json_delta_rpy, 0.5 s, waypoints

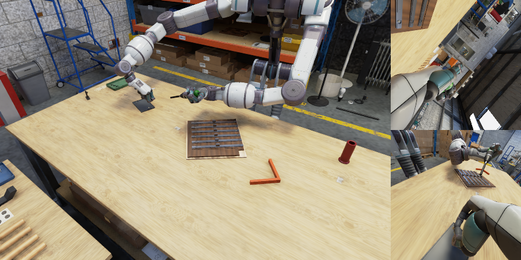R 522 -618 46, -24 -6 -97, 15 98 -9, 0, tips 23 50 133, 28 65 135, 9 55 84. L 630 -251 295, 43 -25 86, -90 -6 43, 0, tips 85 -117 98, 32 -63 104, 7 -55 95. Base. Camera 1591 313 844, -70 -39 -60, -47 88 -3

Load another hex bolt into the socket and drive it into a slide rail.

{"right": {"position": {"x": 2.0, "y": 9.8, "z": 4.6}, "rotation": {"roll": -4.5, "pitch": 5.1, "yaw": -14.6}, "thumb": {"thumb_x": 1.0, "thumb_y": 2.0, "thumb_z": -1.0}, "index": {"index_x": 0.0, "index_y": -2.0, "index_z": 0.1}, "middle": {"middle_x": -0.1, "middle_y": 0.0, "middle_z": 0.4}}, "left": {"position": {"x": 0.0, "y": 0.0, "z": 1.1}, "rotation": {"roll": -0.1, "pitch": 0.2, "yaw": 0.0}, "thumb": {"thumb_x": -1.7, "thumb_y": -0.8, "thumb_z": 0.3}, "index": {"index_x": 0.0, "index_y": 0.8, "index_z": -3.8}, "middle": {"middle_x": 0.0, "middle_y": -0.9, "middle_z": -3.1}}, "base": {"forward": -0.1, "left": 0.0, "turn_left": 0.0}}
